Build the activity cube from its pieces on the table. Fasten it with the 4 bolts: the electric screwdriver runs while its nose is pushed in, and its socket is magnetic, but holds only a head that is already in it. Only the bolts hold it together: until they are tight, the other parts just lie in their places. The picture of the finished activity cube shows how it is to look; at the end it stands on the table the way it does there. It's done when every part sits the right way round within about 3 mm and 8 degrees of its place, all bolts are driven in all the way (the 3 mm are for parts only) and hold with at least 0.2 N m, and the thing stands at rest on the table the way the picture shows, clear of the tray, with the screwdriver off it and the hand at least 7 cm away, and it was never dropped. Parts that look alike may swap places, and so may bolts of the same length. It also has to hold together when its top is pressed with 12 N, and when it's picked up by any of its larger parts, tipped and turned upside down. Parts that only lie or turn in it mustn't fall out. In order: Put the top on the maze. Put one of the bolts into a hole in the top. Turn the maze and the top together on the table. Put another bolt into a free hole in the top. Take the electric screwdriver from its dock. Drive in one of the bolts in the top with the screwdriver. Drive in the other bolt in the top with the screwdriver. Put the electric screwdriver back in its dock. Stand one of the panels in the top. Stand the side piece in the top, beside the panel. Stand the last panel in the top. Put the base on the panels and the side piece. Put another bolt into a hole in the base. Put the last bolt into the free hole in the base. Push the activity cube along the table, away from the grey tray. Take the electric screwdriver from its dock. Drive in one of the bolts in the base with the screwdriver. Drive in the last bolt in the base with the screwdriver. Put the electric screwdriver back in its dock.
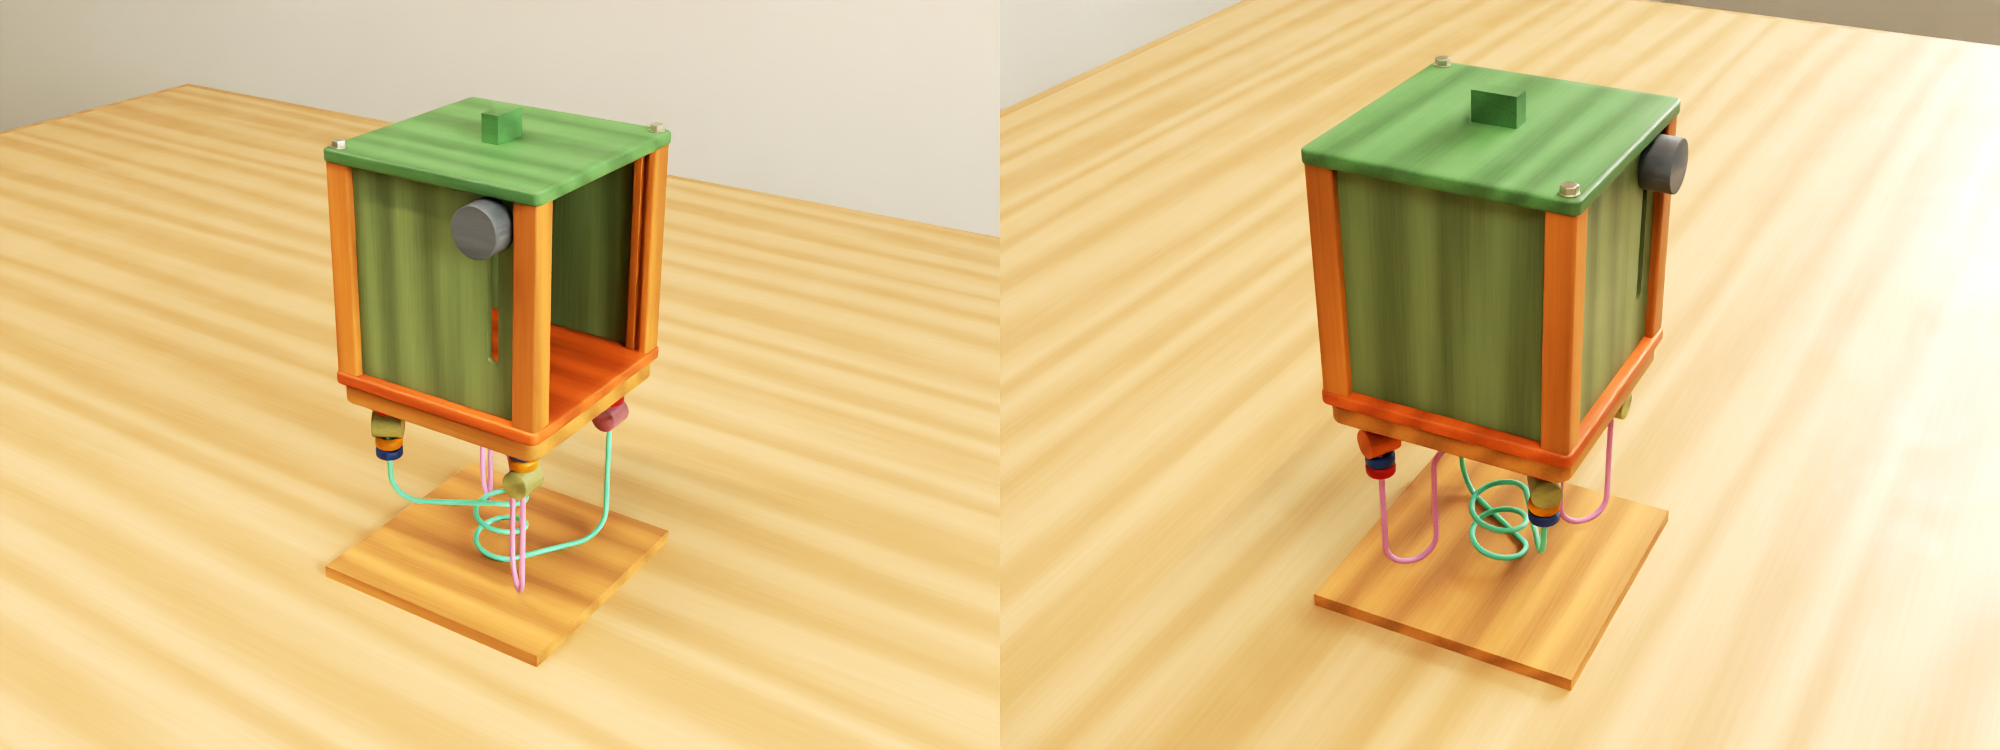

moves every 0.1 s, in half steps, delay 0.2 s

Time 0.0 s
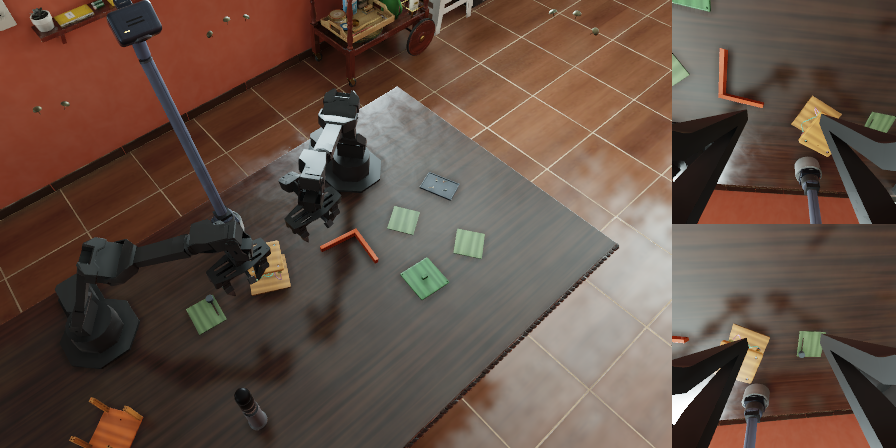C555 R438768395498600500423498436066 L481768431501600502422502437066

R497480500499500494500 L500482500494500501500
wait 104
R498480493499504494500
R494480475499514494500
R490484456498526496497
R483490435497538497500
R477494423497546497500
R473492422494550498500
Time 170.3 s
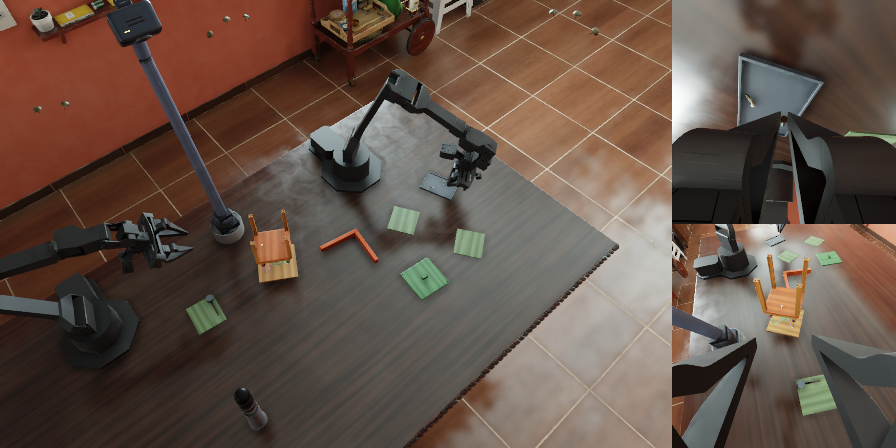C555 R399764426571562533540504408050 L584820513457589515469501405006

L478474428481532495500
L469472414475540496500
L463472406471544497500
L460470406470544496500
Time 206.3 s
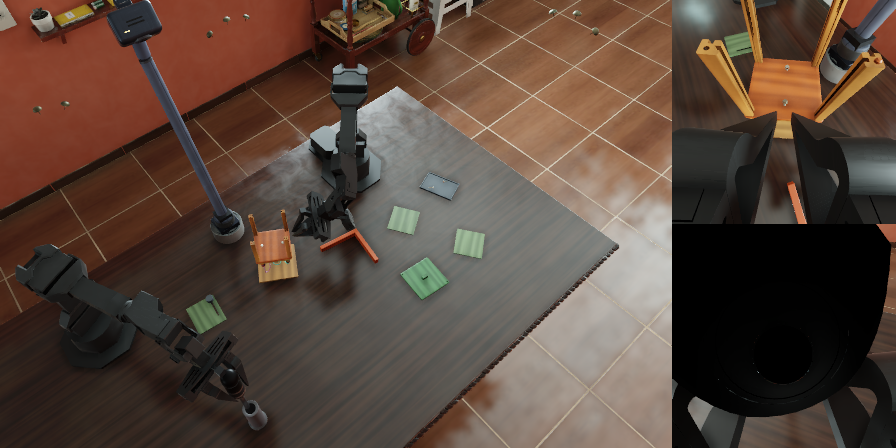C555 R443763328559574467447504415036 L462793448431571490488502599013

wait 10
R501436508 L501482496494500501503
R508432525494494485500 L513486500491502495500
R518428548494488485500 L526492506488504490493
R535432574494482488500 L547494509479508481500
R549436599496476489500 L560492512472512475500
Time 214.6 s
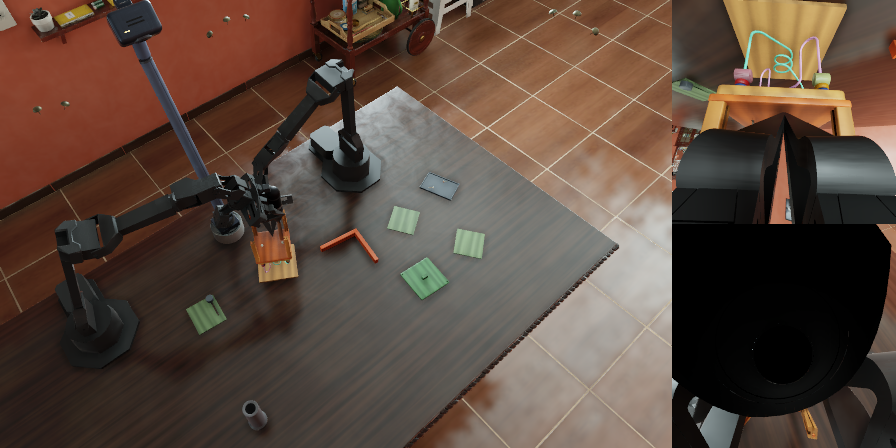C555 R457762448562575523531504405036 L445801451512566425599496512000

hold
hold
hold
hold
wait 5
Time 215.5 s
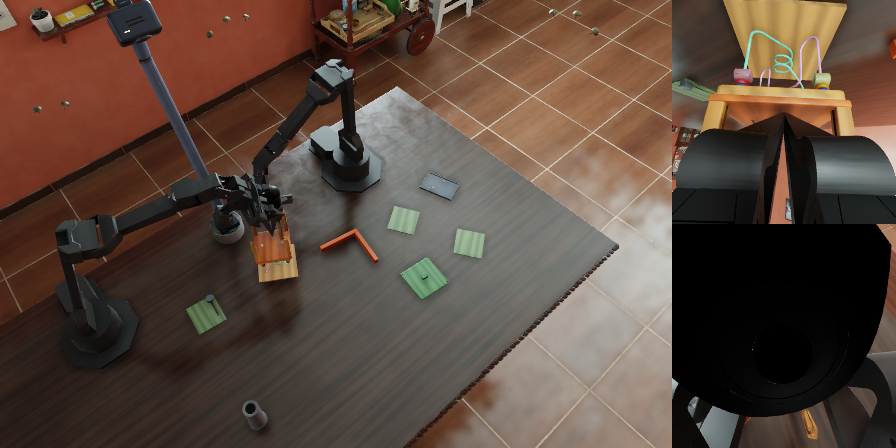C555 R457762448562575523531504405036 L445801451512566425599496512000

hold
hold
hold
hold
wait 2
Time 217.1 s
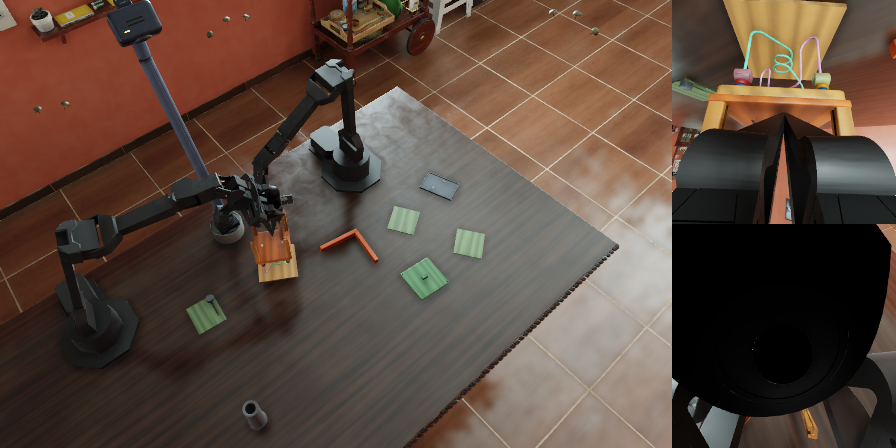C555 R457762448562575523531504405036 L445801451512566425599496512000

R493462505
R492466507
R492466507
R491464508
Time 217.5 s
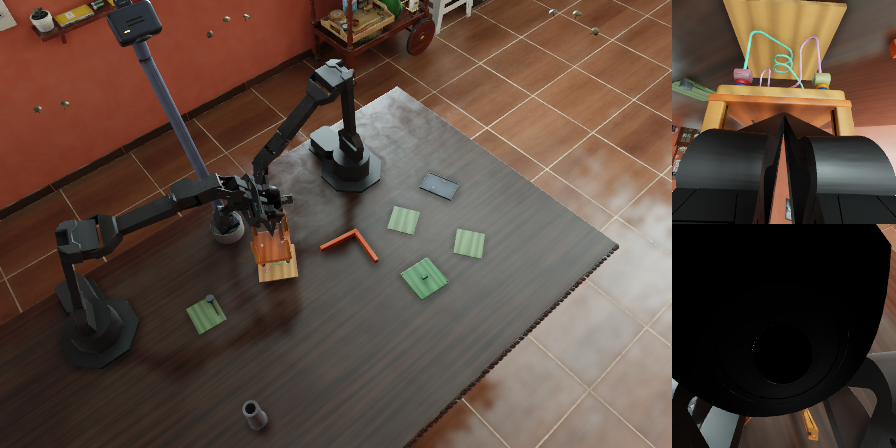C555 R457763448562575523530504405036 L445801451512566425599496512000

R492462507
R492462507
R492458504
R492454504
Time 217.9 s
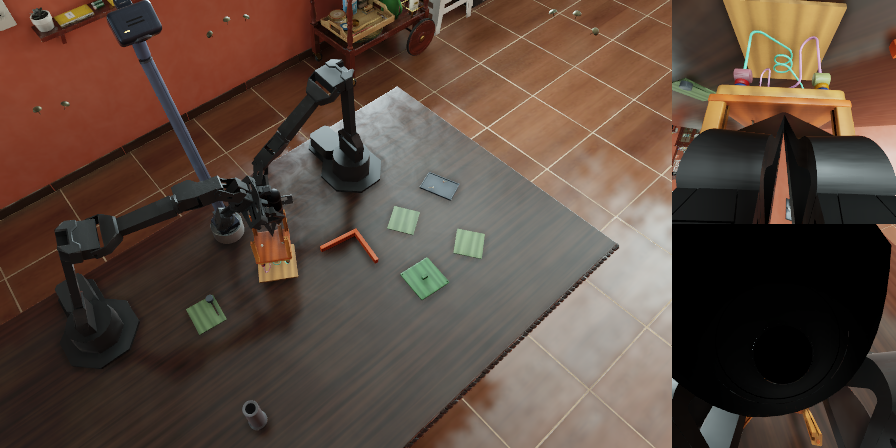C555 R457766449562575523530504405036 L445801451512566425599496512000

hold
hold
hold
hold
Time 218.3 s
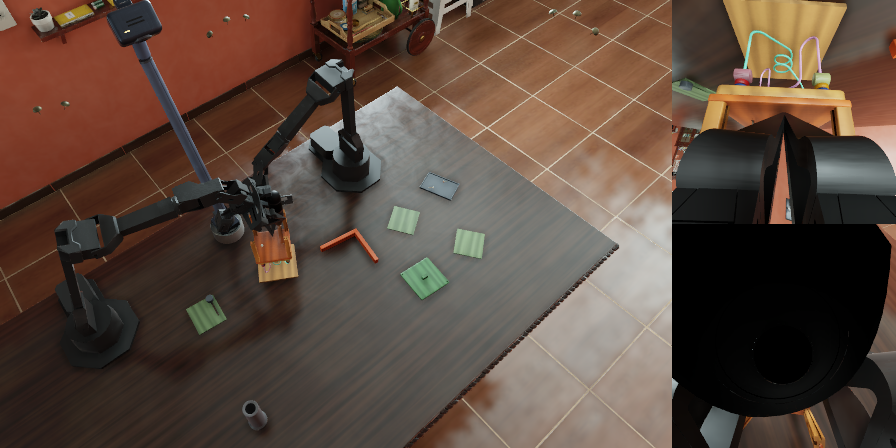C555 R457768449562575523530504405036 L445801451512566425599496512000

hold
hold
hold
hold
hold
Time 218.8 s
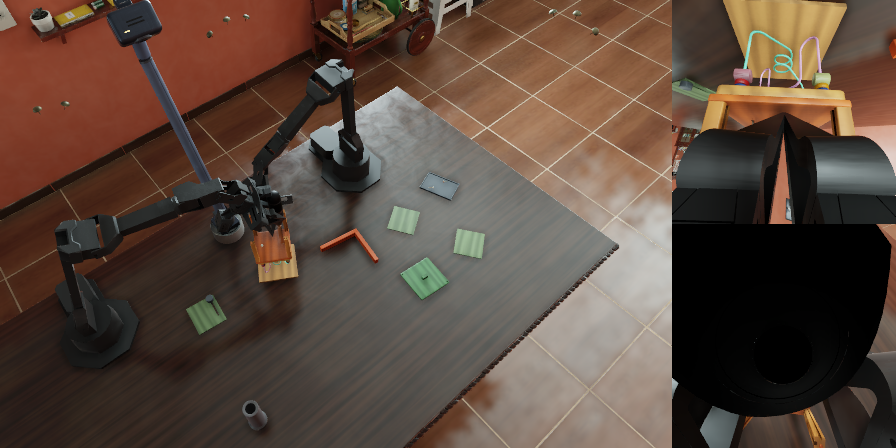C555 R457768449562575523530504405036 L445801451512566425599496512000

hold
hold
hold
hold
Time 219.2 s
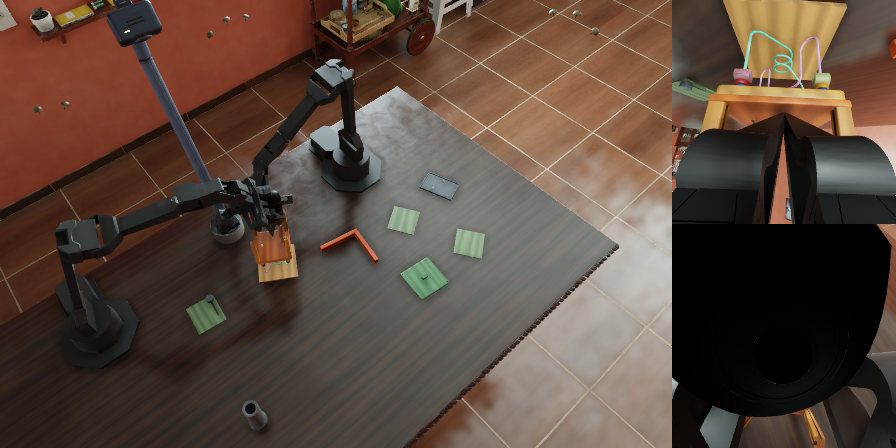C555 R457768449562575523530504405036 L445801451512566425599496512000

hold
hold
hold
hold
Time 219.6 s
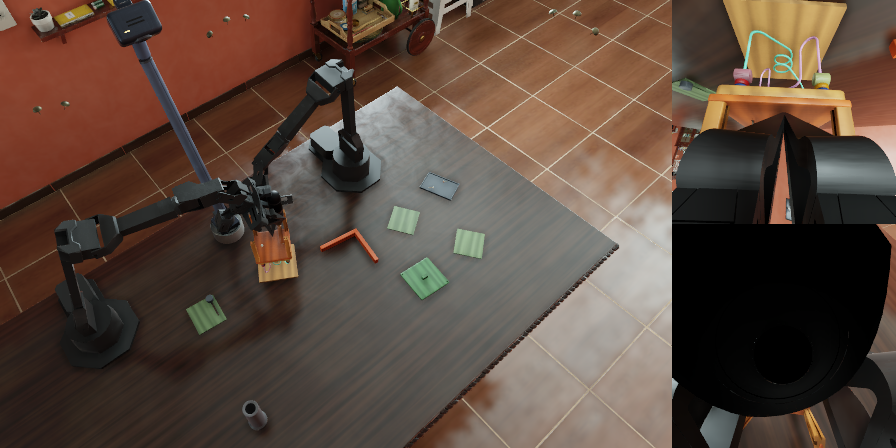C555 R457768449562575523530504405036 L445801451512566425599496512000

hold
hold
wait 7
R496444505
R499444507
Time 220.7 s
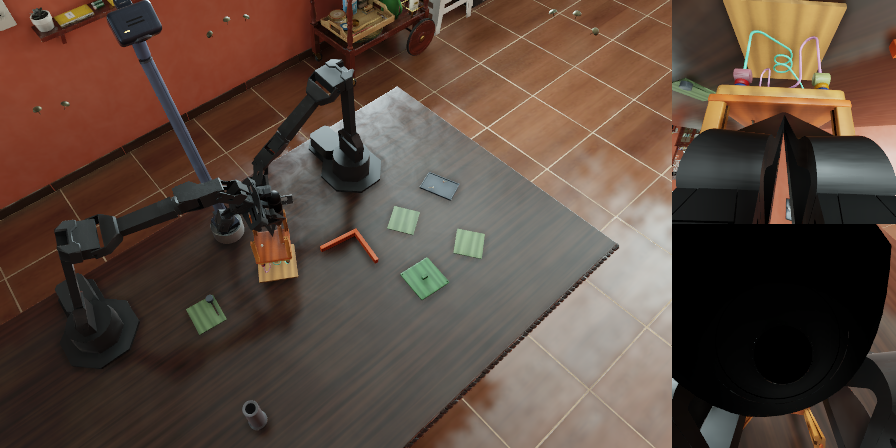C555 R457768449562575523530504405036 L445801451512566425599496512000

R501446508
R497446503
R494450501 L502510504
R494458498503500490500
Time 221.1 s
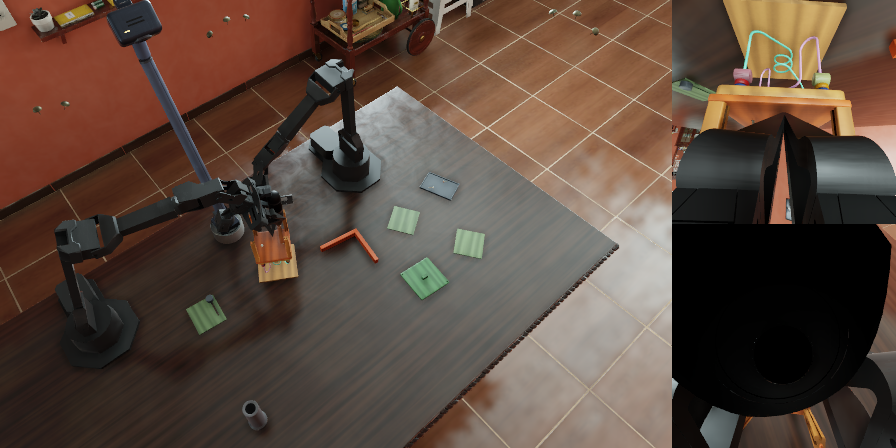C555 R457768449562575523530504405036 L445801451512566425599496512000

R493466497
R491472495502500494500
R491480495
R491488495501500498500
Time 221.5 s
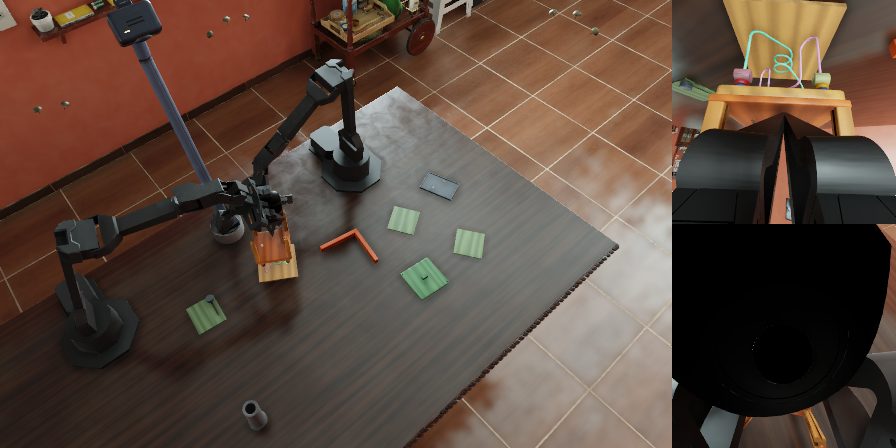C555 R456768449562575523530504405036 L445801451512566425599496512000

R490496497500500500500
R490504497499500502500
R488512496497500503500
R488518496498500506500
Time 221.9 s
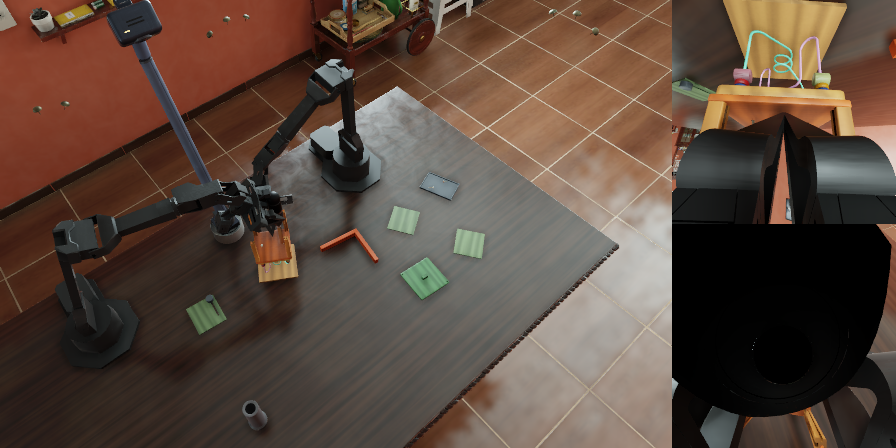C555 R456769449562574524531504405036 L445801451512566425599496512000

R488522496497500507500
hold
R488522496
R488524496
R488526496
R488526496
R488528496
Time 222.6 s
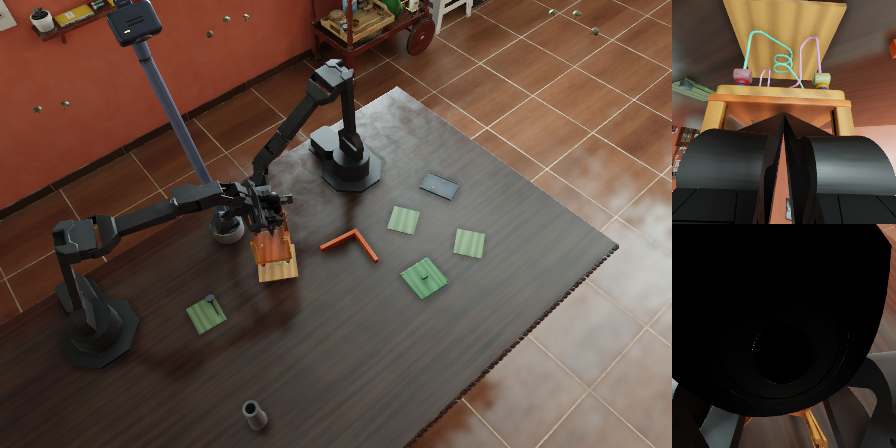C555 R456769449563574524531505405036 L445801451512566425599496512000

R491530495
R491532495
R491532495
R491532495
R491534495
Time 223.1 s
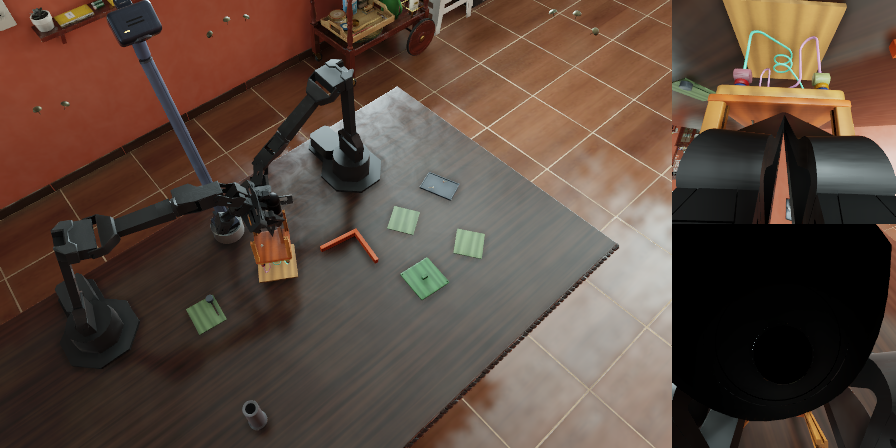C555 R456770449563574524531504405035 L445801451512566425599496512000

hold
R491536495
hold
hold
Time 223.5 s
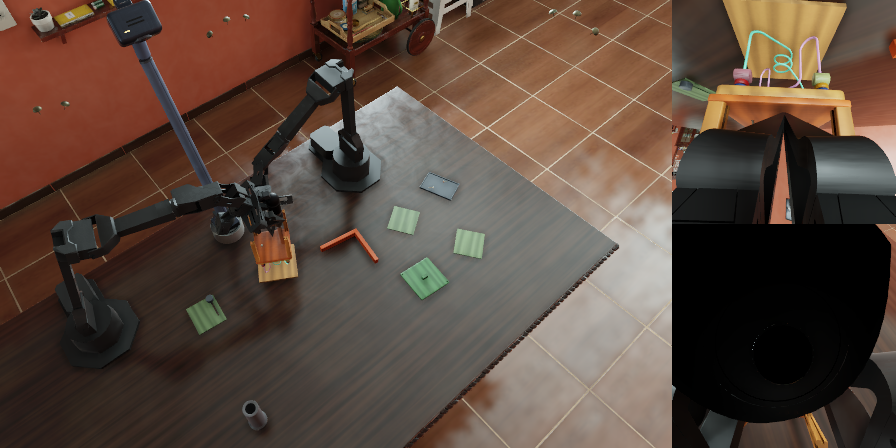C555 R456770449563574524531504405036 L445801451512566425599496512000

hold
hold
hold
hold
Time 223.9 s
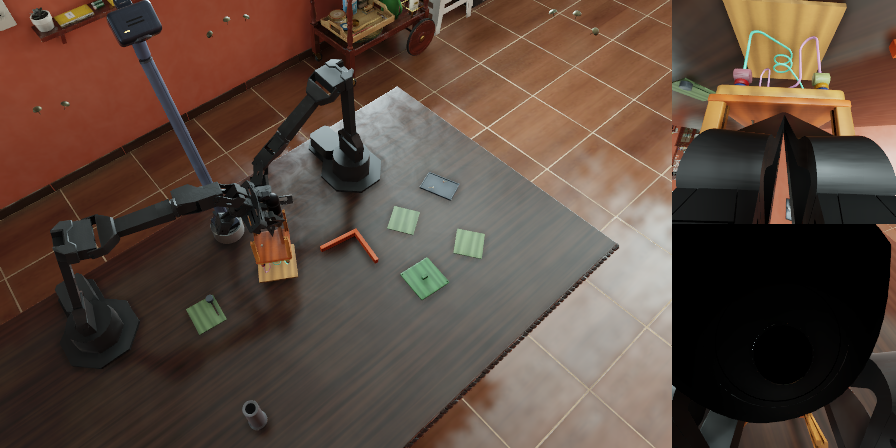C555 R456770449563574524531504405036 L445801451512566425599496512000

hold
hold
hold
hold
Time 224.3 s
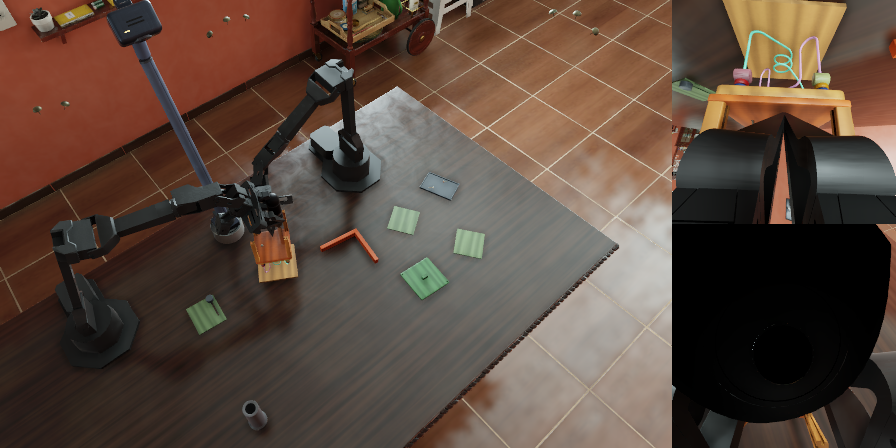C555 R456770449563574524531504405036 L445801451512566425599496512000

hold
hold
hold
hold
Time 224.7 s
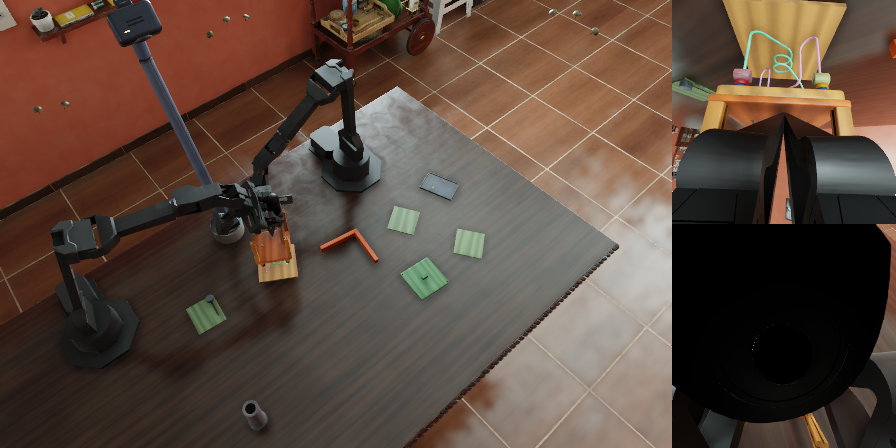C555 R456770449563574524531504405036 L445801451512566425599496512000

hold
hold
hold
hold
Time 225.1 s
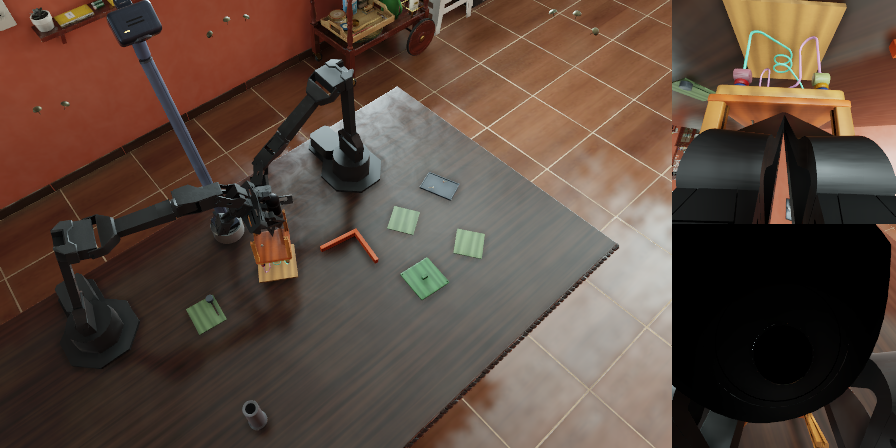C555 R456771449563574524531504405036 L445801451512566425599496512000

hold
hold
hold
hold
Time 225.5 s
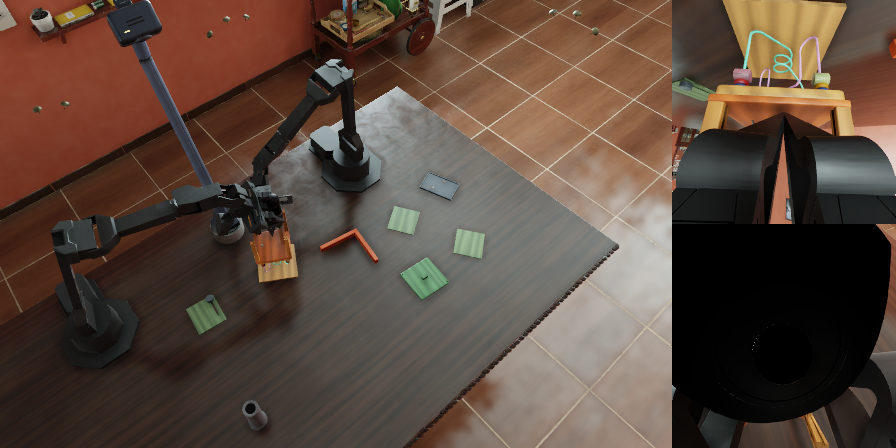C555 R456771449563574524531504405036 L445801451512566425599496512000

hold
hold
hold
hold
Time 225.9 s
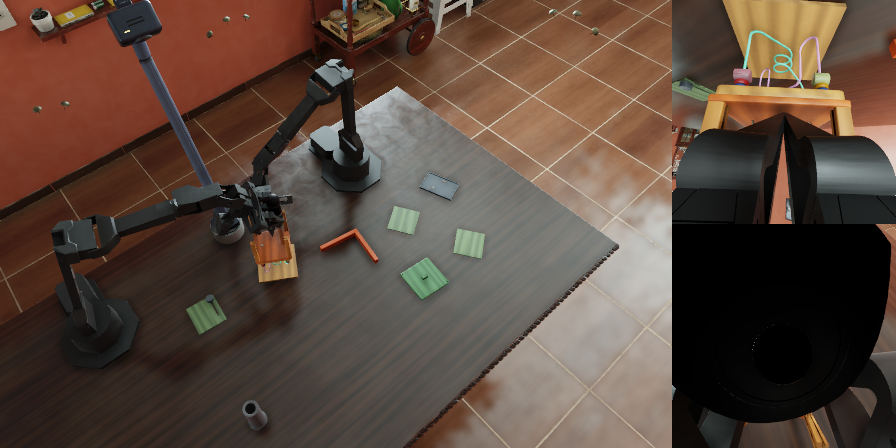C555 R456771449563574524531504405036 L445801451512566425599496512000

hold
hold
hold
hold
